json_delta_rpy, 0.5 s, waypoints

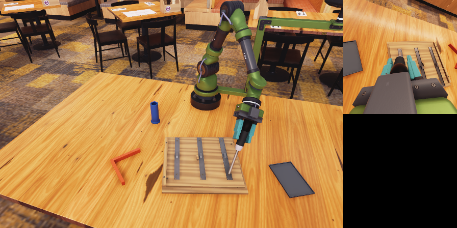R 401 211 139, 75 -8 -66, 23 -90 37, 39. Camera 1059 164 720, -75 -26 -60, -31 95 -2

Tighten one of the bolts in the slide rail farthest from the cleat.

{"arm": {"position": {"x": 0.4, "y": -0.5, "z": -0.7}, "rotation": {"roll": 0.1, "pitch": 0.4, "yaw": 0.0}, "grip": 0.31}}
